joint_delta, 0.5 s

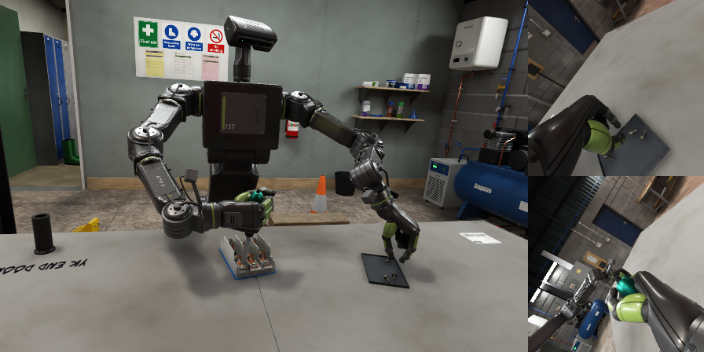R joints 68 19 -95 42 6 73 162, 532 8 200, -66 74 13, 74 67 -7, 0, tips 35 64 103, 20 38 68, 6 37 68, -9 32 63, -22 31 61. L joints 62 38 -70 74 31 -85 91, 605 334 60, 0 0 -100, -58 -82 0, 3, tips 15 -34 124, 16 -60 126, 6 -43 74, -10 -40 66, -21 -39 60. Torso joints 402. Base. Camera 1237 -176 441, -94 22 -25, 21 98 6

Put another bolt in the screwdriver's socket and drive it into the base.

R474550530584502482408500t499501500i500508487m499508488r499511491l499511488 L500499500498500499501499t500500500i500500500m500500500r500500499l500500500 B500500500
